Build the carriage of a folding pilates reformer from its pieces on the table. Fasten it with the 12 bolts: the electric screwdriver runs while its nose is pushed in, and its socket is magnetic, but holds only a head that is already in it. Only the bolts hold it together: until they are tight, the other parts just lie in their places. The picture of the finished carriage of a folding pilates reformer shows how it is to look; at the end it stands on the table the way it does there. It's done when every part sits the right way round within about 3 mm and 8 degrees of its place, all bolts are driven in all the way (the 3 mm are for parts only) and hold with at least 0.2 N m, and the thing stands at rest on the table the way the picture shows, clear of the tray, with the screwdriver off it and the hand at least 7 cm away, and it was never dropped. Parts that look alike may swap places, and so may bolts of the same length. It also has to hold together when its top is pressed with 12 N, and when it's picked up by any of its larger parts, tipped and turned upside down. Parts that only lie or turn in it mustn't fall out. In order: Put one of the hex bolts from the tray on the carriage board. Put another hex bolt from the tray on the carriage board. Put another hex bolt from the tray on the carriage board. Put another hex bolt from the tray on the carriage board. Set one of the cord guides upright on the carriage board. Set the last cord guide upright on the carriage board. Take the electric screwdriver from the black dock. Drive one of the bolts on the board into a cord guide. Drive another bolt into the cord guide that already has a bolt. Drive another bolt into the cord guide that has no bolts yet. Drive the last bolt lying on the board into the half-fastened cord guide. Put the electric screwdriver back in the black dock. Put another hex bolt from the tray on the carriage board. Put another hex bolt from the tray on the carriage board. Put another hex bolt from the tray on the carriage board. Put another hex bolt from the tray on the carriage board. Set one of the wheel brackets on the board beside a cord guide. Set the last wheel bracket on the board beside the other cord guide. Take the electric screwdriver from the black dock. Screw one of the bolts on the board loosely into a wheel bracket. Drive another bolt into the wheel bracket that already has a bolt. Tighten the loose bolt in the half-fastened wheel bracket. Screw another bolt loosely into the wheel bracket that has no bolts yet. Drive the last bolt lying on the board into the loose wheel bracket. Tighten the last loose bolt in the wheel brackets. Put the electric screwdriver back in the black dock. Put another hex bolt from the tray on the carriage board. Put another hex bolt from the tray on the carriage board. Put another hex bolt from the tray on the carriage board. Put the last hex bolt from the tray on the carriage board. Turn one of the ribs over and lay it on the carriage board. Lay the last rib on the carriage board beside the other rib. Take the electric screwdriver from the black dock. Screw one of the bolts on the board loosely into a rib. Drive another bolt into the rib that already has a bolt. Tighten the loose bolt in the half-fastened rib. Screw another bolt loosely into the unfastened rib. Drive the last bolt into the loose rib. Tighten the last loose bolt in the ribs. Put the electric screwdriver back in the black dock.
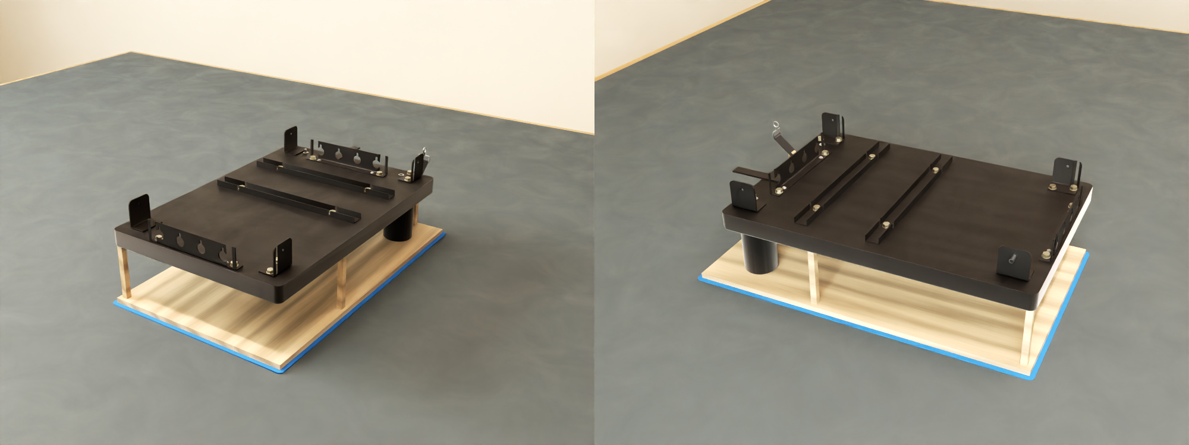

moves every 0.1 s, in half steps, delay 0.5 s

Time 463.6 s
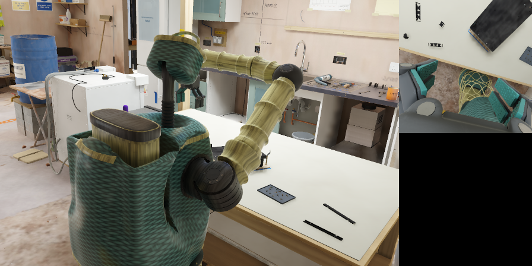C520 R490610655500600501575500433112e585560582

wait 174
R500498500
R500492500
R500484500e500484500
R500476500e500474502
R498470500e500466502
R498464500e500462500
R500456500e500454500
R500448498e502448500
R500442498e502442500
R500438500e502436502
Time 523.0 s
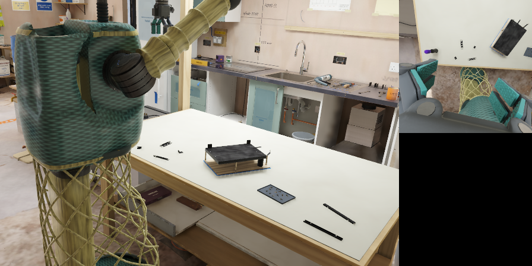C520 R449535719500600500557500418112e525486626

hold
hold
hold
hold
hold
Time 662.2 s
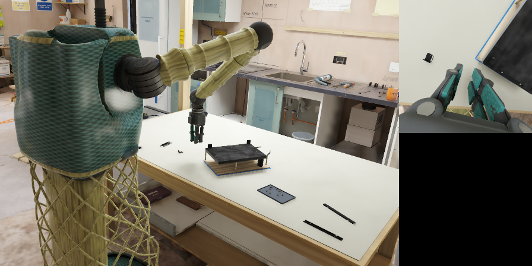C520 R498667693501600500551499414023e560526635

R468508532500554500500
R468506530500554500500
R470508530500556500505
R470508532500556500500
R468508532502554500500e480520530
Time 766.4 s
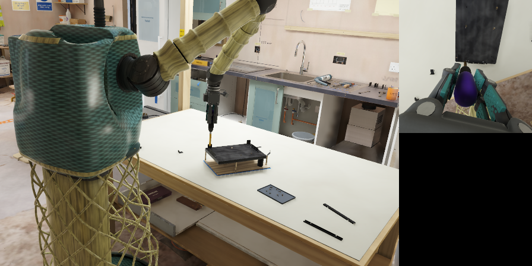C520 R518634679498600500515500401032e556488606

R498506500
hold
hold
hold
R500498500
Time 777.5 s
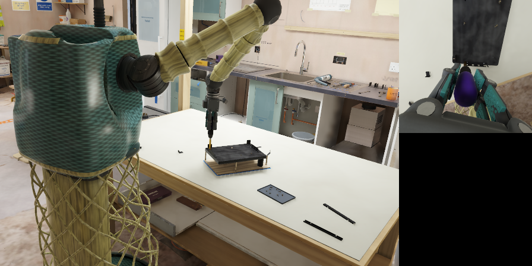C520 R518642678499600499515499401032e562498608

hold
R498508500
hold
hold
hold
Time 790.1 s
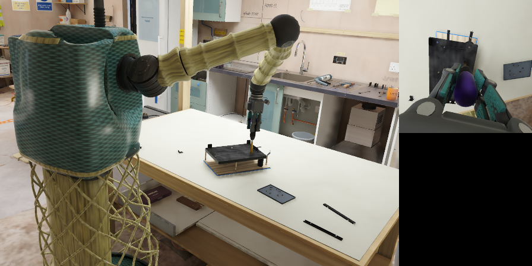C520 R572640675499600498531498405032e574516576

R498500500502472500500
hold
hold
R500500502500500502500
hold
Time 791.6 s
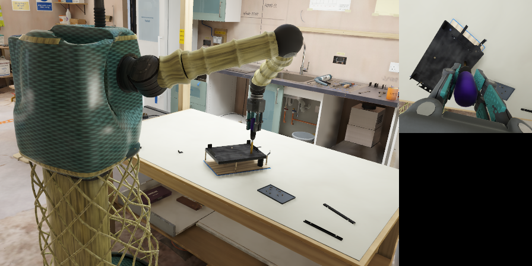C520 R572640675499600498569499428032e577524571

R500484500
R500482502
R504480506
R506482510
R506486512
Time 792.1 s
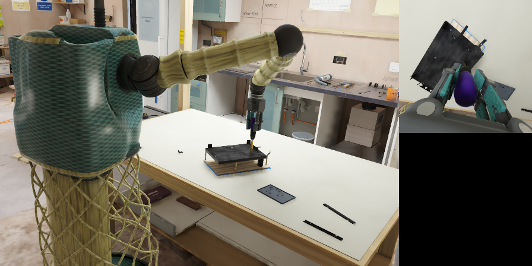C520 R572639675499600498569499427032e577523570

R506490510
R504492506
hold
hold
hold
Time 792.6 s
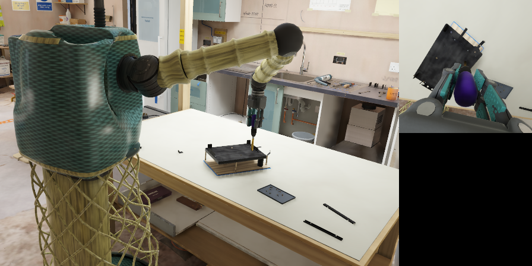C520 R574635676499600498569499427032e576522570

hold
hold
hold
hold
hold
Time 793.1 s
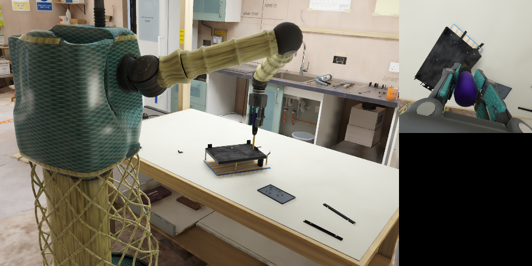C520 R574635677499600498569499427032e576522571

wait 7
R492496498500506500500
R486496494500512500500
R476496490500522498500
R466494488500534500500
R456494485500542500500
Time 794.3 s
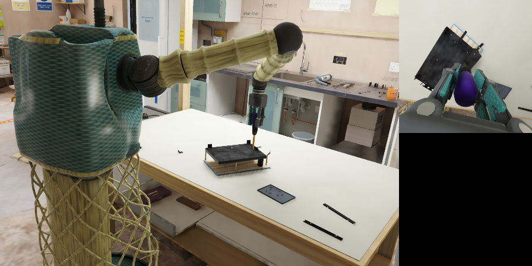C520 R574635677499600498569499427032e576522571

R452496483500548500500
R450496483500550500500
R448496481500552500500
R448494481500552500500
R448494481500550502500
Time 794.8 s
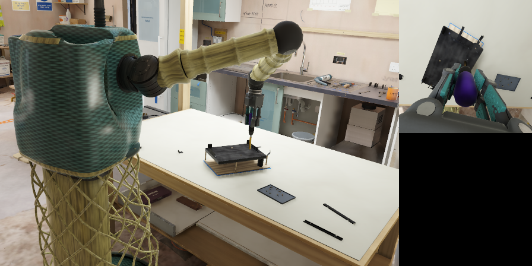C520 R567634674499600499548499412032e575520569

R448494481498550502500
R450496481498552500500
R450496485500552500500
R448494485500552500500
R450496481500550502500
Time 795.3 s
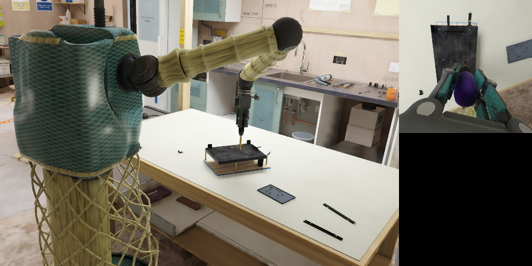C520 R553633669499600500501500400032e574517566

R450498481500550502500
R452496483500550500500
R454496485500550500500
R458498485500544502500
R466502486500536502500
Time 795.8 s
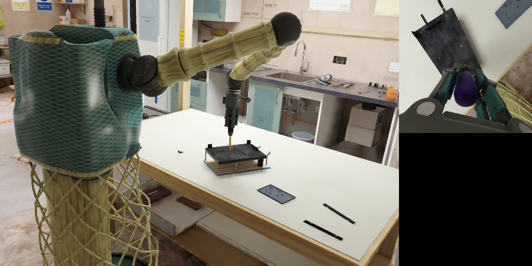C520 R539633664499600500453500412032e572513566

R478502490500524500500
R486502496498512500500
R492500498500506500500
R496498500500502500500
hold
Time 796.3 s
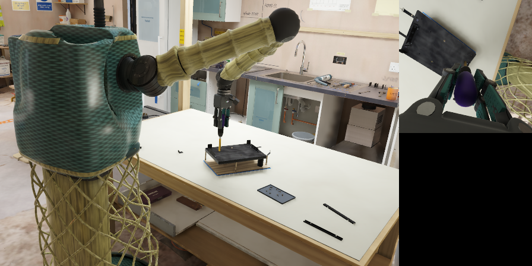C520 R528633660498600502420499440032e571510567

hold
hold
hold
hold
hold
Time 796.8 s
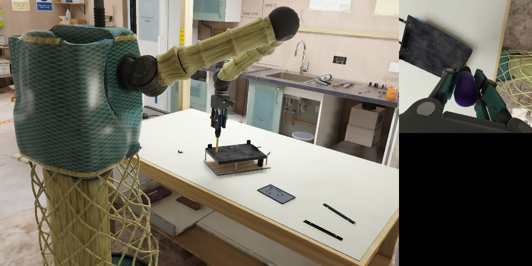C520 R526634659498600501417499445032e571509569

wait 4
R498502500
R500508500
R500514500
R498518500e506514506
R496516500
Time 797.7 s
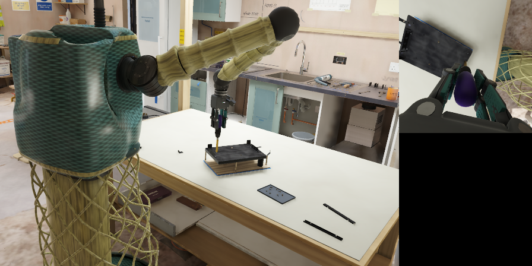C520 R526634659498600501417499445032e571509569

R496510498
R498502500
hold
R498498500
hold
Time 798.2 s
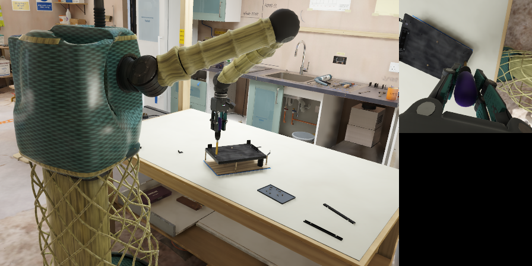C520 R526638659498600501417499445032e572512571

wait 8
R500498500
R500500500
hold
hold
R500500500
R500500502
R498500502
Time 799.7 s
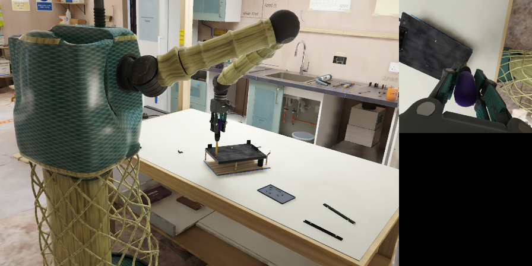C520 R526639659498600501417499445032e572512571

R496500502
R494500502
R494500500
R496500496
R498500494
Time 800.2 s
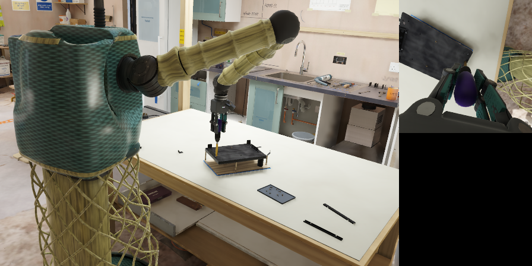C520 R526639659498600501417499445032e572512572

hold
R500500496
R502500498
R504500500
R502498504
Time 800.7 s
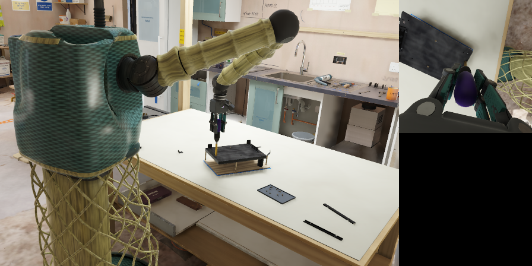C520 R525639659499600502417500445032e572512571

hold
R498498504
R496500502
hold
R498500500
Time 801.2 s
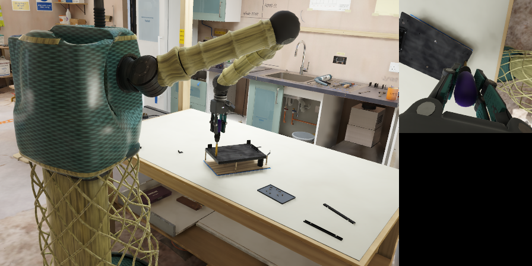C520 R526639659498600502417499445032e572512571

hold
hold
R498498500
hold
hold
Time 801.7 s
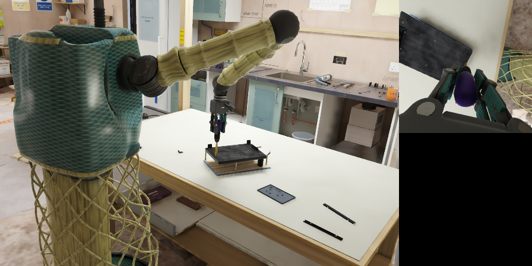C520 R525640659498600501417499445032e572512572

hold
Re469428544
hold
hold
R498498500
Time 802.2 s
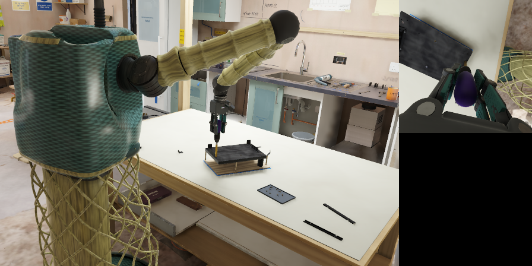C520 R525640659498600501417499445032e572512572

hold
hold
hold
hold
hold
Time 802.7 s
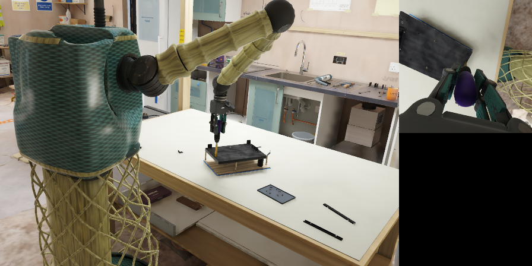C520 R525640659499600501417499445032e568503579

hold
hold
hold
hold
hold
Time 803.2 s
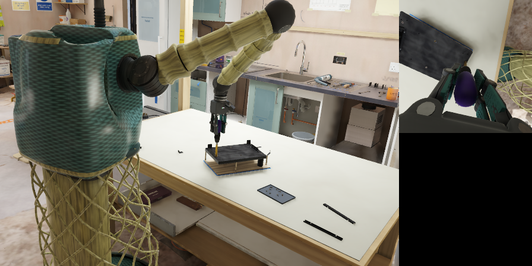C520 R525640659498600501417499445032e569503578

hold
hold
hold
hold
hold
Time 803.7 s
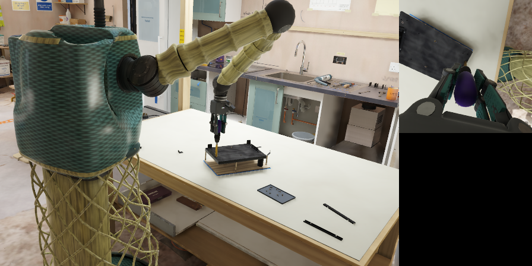C520 R525640659498600501417499445032e569503578

hold
hold
hold
hold
hold
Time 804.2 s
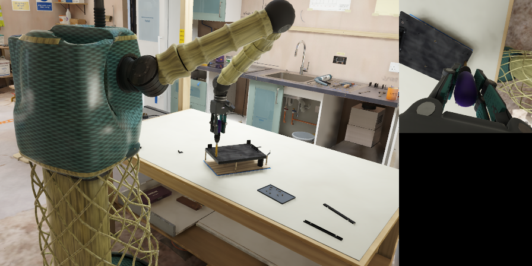C520 R525640659498600501417499445032e569503578

hold
hold
hold
hold
hold
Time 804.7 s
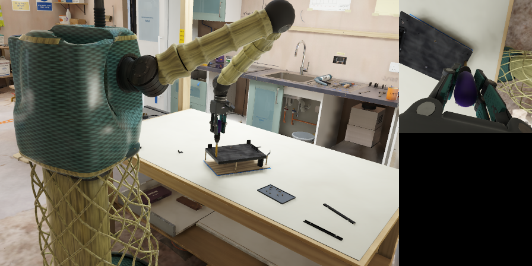C520 R525640659498600501417499445032e569503578

hold
hold
hold
hold
hold
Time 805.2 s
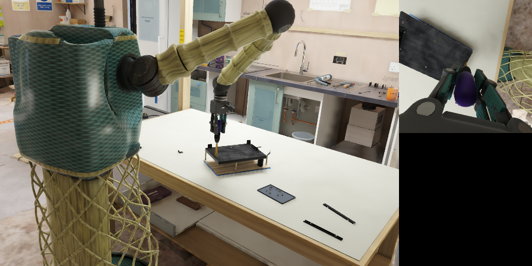C520 R525640659498600501417499445032e569503578

hold
hold
hold
hold
hold
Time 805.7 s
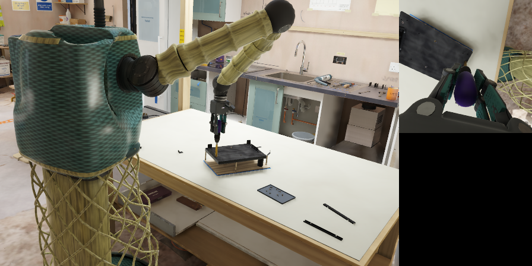C520 R525640659498600501417499445032e569503578

hold
hold
hold
hold
hold
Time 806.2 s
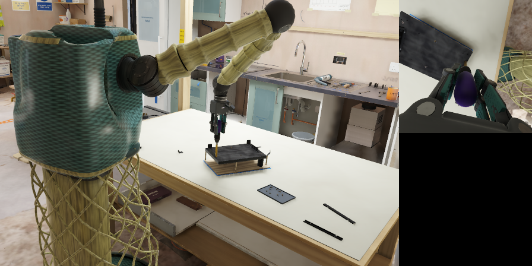C520 R525640659498600501417499445032e569503578

hold
hold
hold
R498498500
R498504500
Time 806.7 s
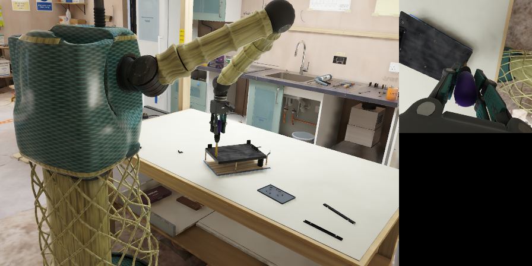C520 R525640659498600501417499445032e569503578

R498510500
R498514500
hold
hold
hold
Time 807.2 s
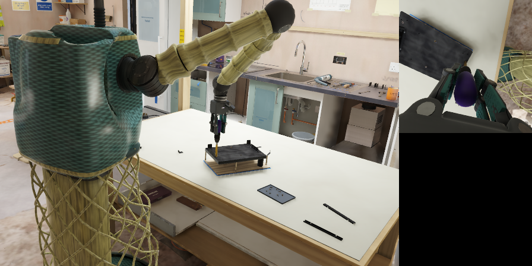C520 R525640659498600501417499445032e569503579

R500506500
hold
hold
hold
R500508500
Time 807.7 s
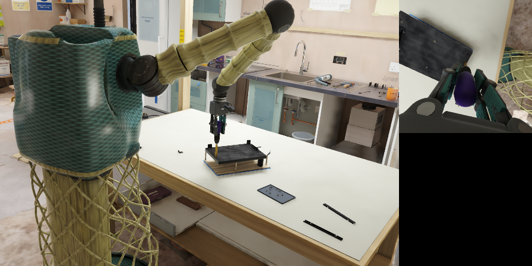C520 R525641659499600501417500445032e569504580

hold
R500506500
hold
hold
hold
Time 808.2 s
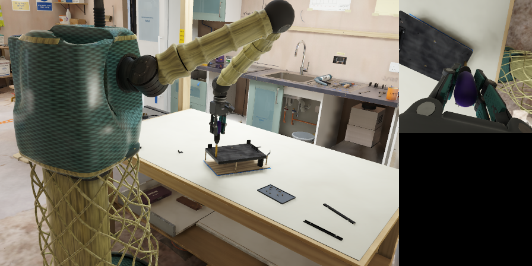C520 R525642659499600501417499445032e569504580

R498506500
R498508500
hold
R500506500
hold
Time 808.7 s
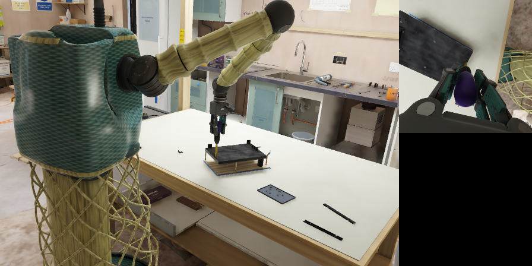C520 R525642659499600501417499445032e569504580

hold
hold
R500508500
hold
R500506500
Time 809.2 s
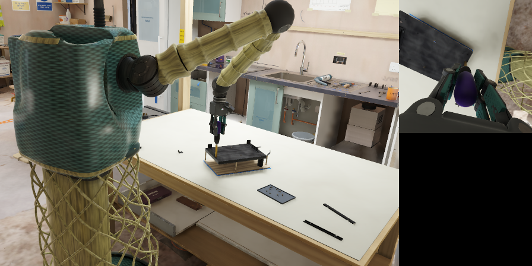C520 R525642659499600501417499445032e569504580

hold
hold
R498508500
hold
hold
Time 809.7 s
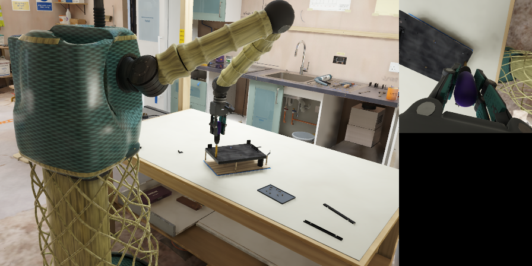C520 R525642659499600501417499445032e569504580

R500506500
hold
hold
hold
hold
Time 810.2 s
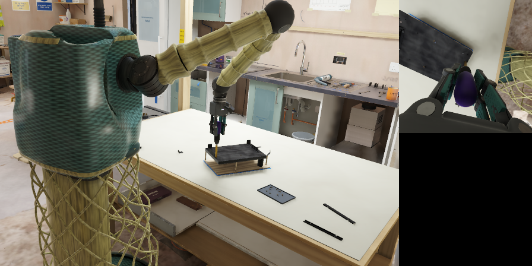C520 R525642659499600501417500445032e569504580

Re467442552
hold
hold
hold
hold
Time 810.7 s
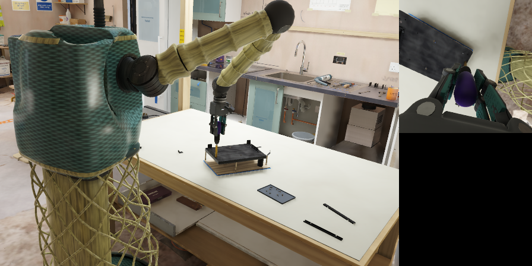C520 R525642659499600501417499445032e569504580

hold
hold
hold
R500506500500500500500
hold
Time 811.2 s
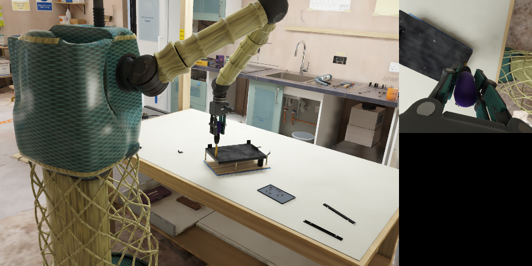C520 R525642659499600501417499445032e565496586

hold
hold
hold
R498504500
R498498500
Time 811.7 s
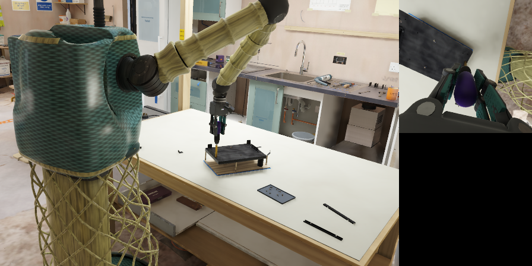C520 R525642659498600501417499445032e565496586

R500492500
R502486500
R504480504500502500500
R510474512500506500500
R522478528500514502500
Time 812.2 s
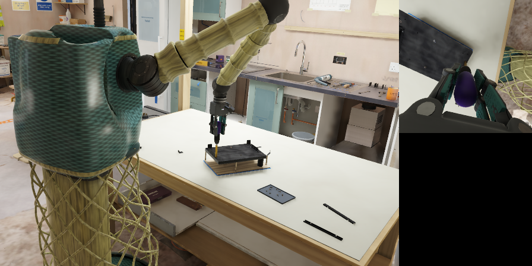C520 R525642659499600501417499445032e564496586

R537486546500522504500
R551492561500530506500
R561494573502536506500
R567494575502538508500
R565494571502538508500
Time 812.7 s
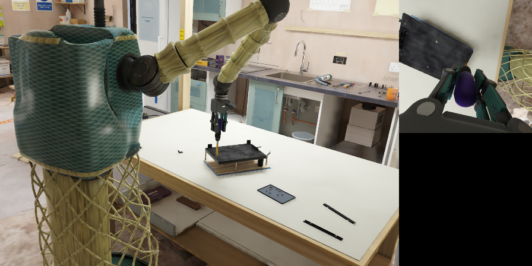C520 R527637661498600501415499448032e564495583

R557496559504532506500
R545500547504524504500
R526502530502516502500
R510502514500508500500
hold
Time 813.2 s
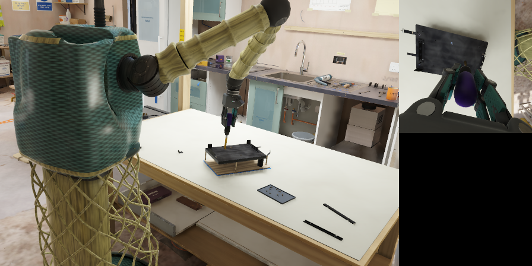C520 R543636679491600503403492477032e567501588

R498496500502502500500
hold
R500498500500500500500
hold
hold
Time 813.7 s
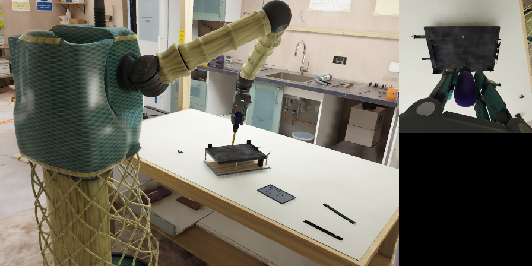C520 R552636688489599506401489493032e568504591

hold
hold
hold
hold
hold
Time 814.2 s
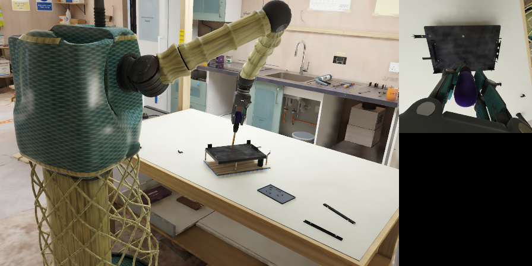C520 R552636688489599506401489494032e568504591

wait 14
R494500498504500498500
R488502494510500494500
R482506490518502490500
R478510488522502488500e482466496
R480510490518500490500
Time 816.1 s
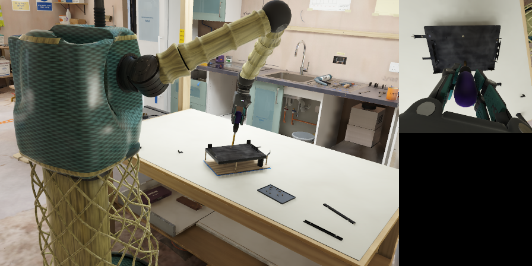C520 R552636688489599507401489494032e568504591

R488508494510500496500
R496506498
hold
hold
hold
